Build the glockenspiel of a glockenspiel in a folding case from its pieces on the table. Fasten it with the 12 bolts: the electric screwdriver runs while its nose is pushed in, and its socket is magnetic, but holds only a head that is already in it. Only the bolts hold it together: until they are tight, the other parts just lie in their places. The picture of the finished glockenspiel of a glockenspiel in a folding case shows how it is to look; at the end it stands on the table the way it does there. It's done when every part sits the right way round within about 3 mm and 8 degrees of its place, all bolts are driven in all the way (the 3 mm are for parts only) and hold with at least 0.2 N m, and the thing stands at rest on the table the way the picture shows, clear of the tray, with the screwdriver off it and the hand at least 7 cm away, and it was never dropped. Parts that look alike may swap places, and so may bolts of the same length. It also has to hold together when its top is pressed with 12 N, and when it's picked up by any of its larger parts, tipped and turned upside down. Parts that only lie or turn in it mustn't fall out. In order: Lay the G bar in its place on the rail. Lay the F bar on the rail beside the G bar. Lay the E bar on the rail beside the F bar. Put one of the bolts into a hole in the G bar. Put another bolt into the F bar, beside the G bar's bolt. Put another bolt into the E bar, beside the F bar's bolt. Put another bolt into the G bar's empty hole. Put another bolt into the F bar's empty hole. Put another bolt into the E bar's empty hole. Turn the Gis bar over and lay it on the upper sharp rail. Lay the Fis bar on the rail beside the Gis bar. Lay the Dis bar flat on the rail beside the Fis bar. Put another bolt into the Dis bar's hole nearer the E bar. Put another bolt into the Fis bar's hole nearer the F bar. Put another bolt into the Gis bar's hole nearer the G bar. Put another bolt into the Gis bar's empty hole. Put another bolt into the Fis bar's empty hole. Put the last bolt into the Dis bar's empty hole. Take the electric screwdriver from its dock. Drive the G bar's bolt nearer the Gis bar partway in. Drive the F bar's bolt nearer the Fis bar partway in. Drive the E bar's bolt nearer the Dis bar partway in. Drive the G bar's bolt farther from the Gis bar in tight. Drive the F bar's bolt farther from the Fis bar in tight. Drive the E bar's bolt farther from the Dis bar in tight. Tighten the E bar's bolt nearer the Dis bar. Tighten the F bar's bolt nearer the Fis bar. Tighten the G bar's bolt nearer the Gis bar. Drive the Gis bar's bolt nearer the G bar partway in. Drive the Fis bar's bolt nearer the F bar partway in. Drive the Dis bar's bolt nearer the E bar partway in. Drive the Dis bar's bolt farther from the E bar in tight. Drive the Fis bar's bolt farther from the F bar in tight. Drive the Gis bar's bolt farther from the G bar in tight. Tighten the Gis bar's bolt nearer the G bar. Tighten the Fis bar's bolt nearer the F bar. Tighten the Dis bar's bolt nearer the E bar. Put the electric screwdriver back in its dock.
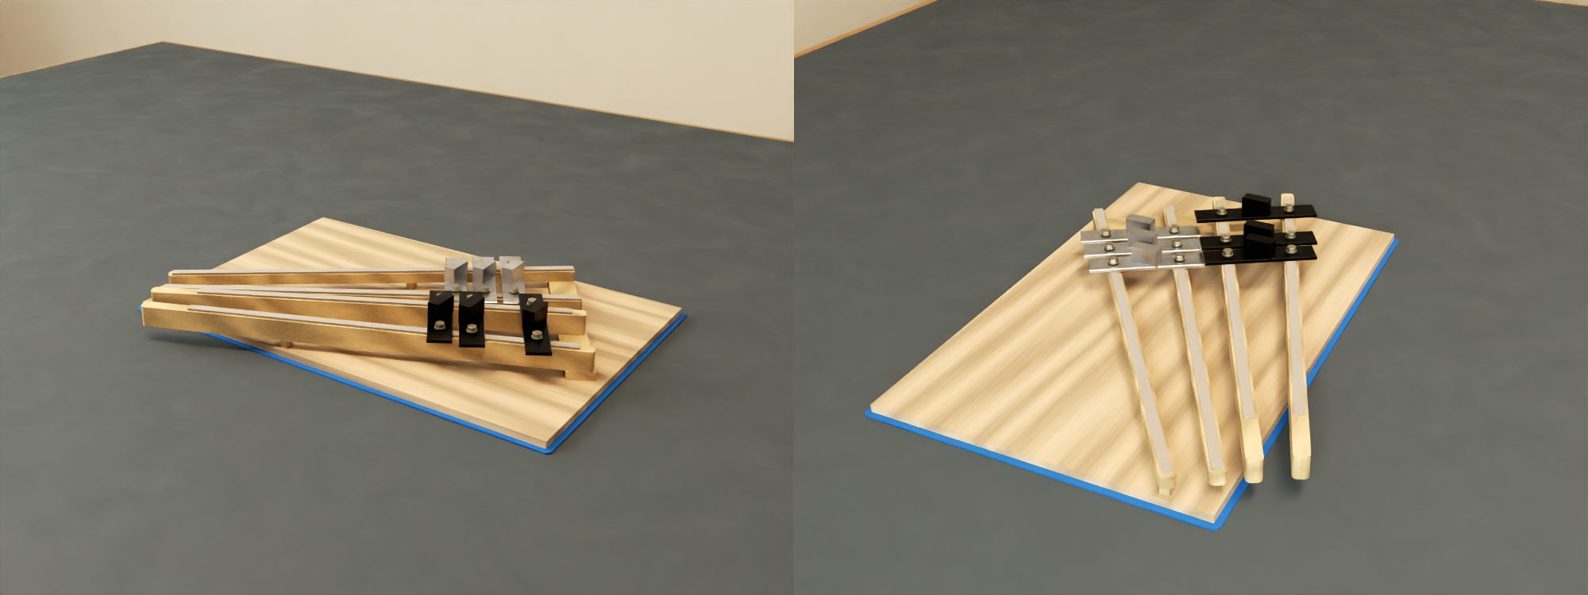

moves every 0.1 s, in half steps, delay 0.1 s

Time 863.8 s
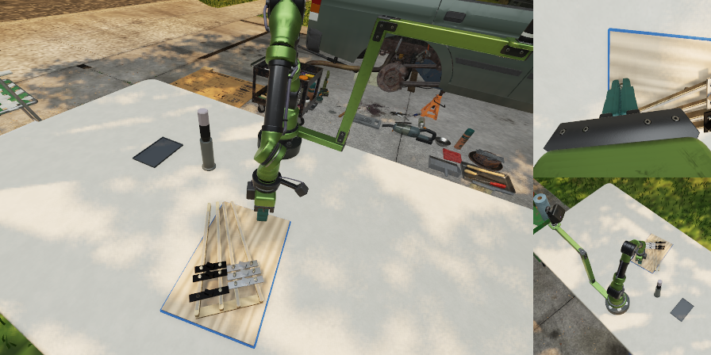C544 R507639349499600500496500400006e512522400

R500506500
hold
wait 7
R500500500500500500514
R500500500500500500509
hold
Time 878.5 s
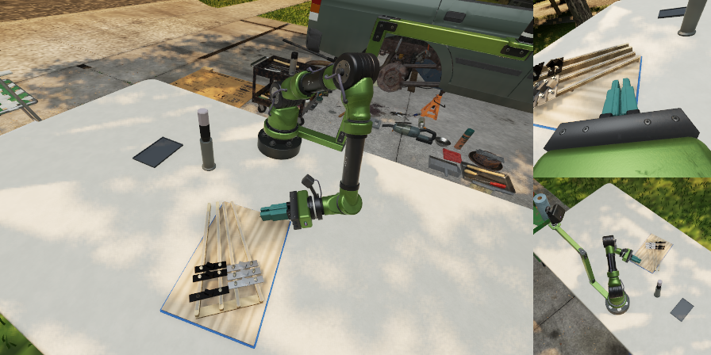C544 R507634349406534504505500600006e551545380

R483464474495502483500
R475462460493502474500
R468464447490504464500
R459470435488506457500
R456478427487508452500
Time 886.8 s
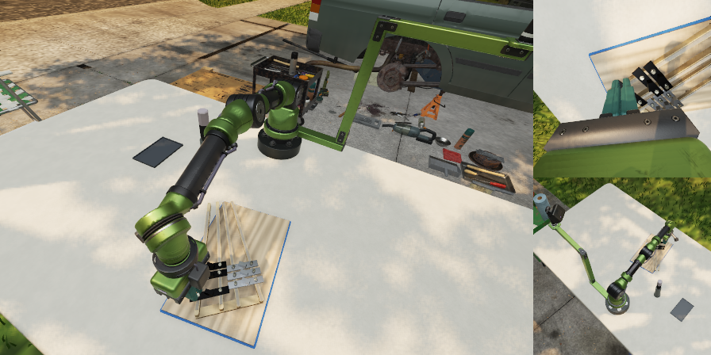C544 R472633295506600497538500593006e493569370

hold
R500504500
hold
hold
hold
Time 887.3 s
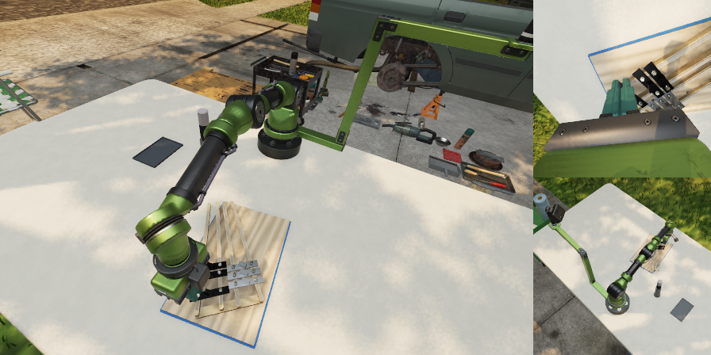C544 R472634295506600497538500593006e493569370

hold
hold
hold
hold
hold
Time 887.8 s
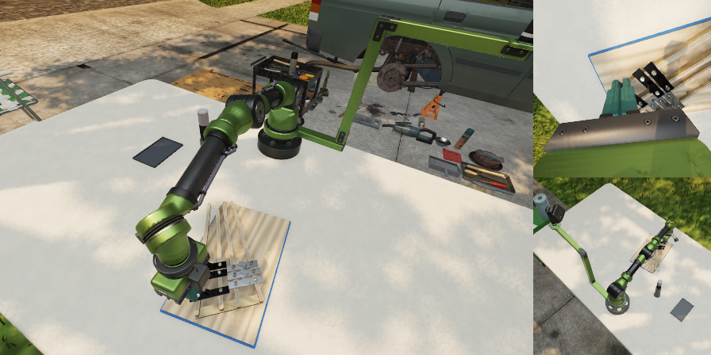C544 R472634295506600497538500593006e493569370

hold
R500502500501500498514
R500502500501500498504
hold
hold
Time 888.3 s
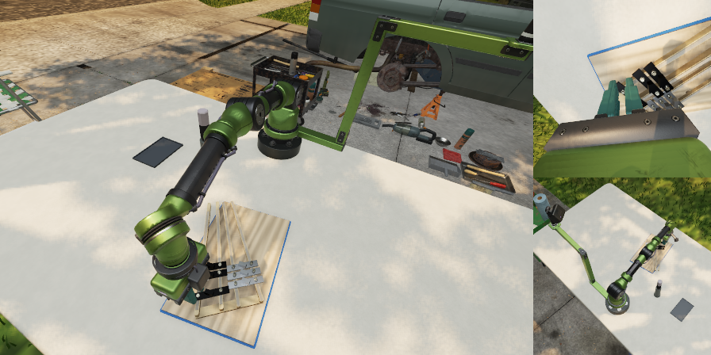C544 R472634296507600498538500593020e493570370

hold
hold
hold
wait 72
R500496500
R500492500
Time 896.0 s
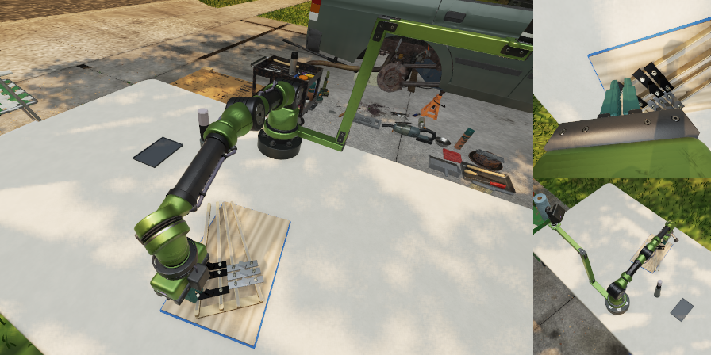C544 R472634295507600498538500593010e493570370

R500486500
R502480501
R502474507
R500470516500500503540e506454512
R500464533503502505500
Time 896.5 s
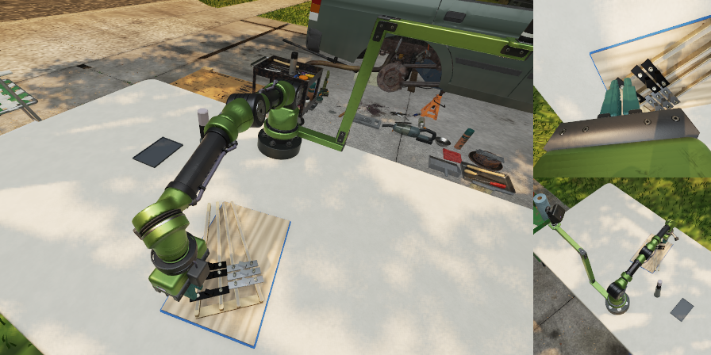C544 R472630296507600498538500593010e493567371

R502464552505502507500
R502464572507502511500
R503462586509504512500
R503462594510504513500
R502462595512504514500
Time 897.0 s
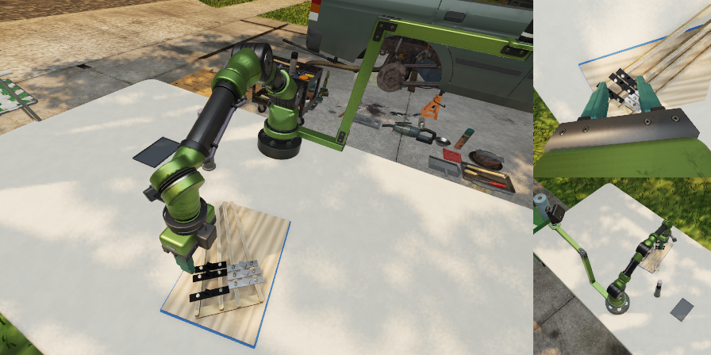C544 R472620312499600502540499592050e496543382

R502460595513504515500
R504460595513504515500
R504460595514504518500
R503460594515504520500
R503458594517506524500
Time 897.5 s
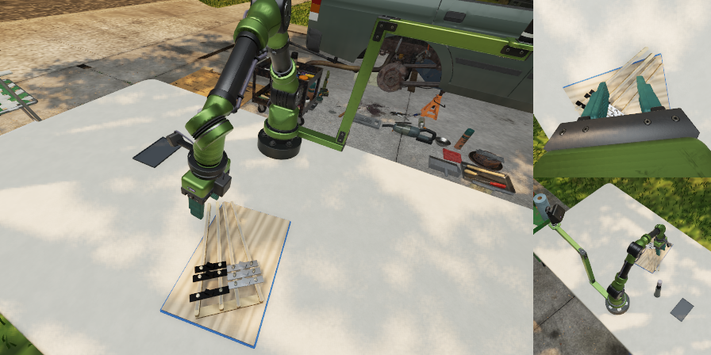C544 R473609338484598512544496590050e505524399

R503458594519506525500
R500458591519508528500
R495458590521508534500
R489458585523508538500
R481458579524508541500
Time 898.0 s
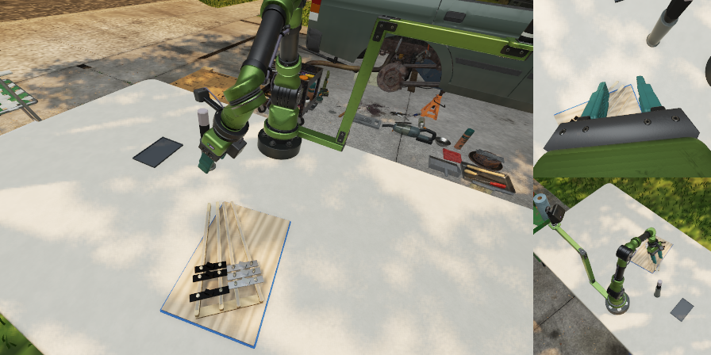C544 R473598363461588528550494586050e515515414

R483460573524508541500
R493462571522508540500
R508470567518506535500
R518484565515504530500
R521510554511504521500
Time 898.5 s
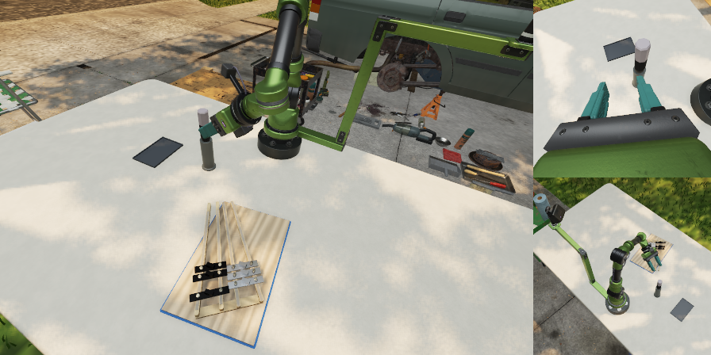C544 R471588383436562546557498582050e520512422

R518534542509504515500
R509556527507502508500
R500568516
R491562511
R486544512
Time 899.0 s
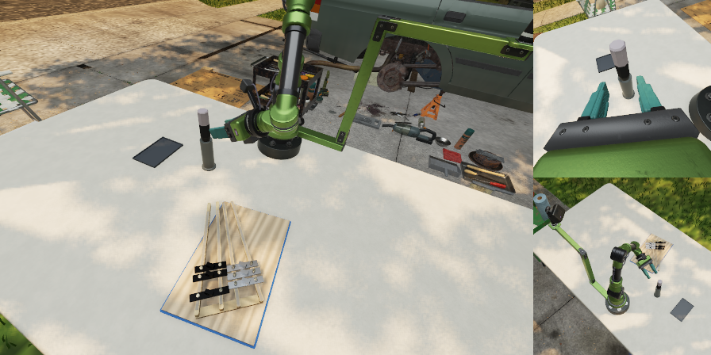C544 R474598394430550551559500581050e520513417

R482524514
R480510515
R483502512
R488498506
R495498503
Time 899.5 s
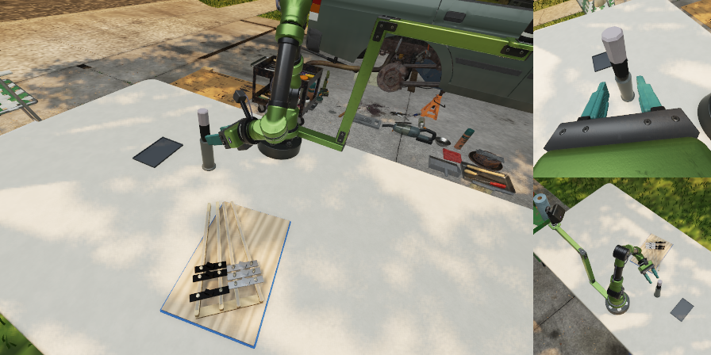C544 R470605397431550551559499581050e518514414

R499500502
hold
hold
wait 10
R496500502
R488500509
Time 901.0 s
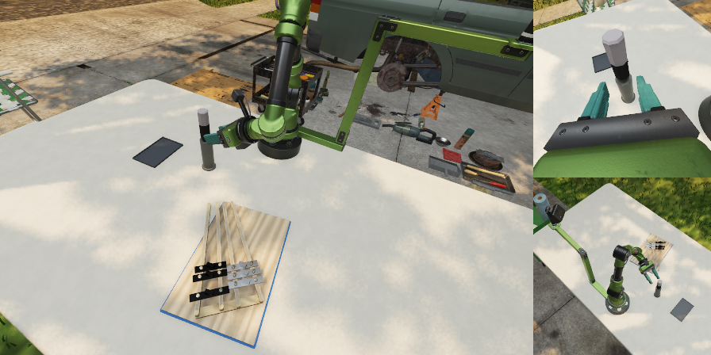C544 R469605398431551551559499581050e518514415

R485500513
R482500514
R482500514
R483500512
R483500512
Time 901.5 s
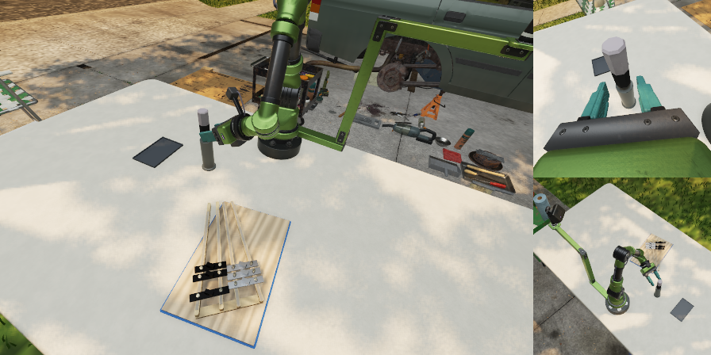C544 R465605401431551551559499581050e518514416

R483500515
R483500515
R483500512
R487500510
hold
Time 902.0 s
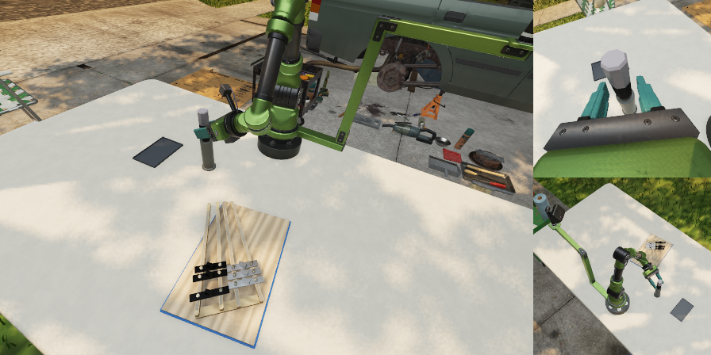C544 R460605404431551551559499581050e517513418

R499500502499500502460
R500500500499500502460
R500500500500500500460
hold
hold
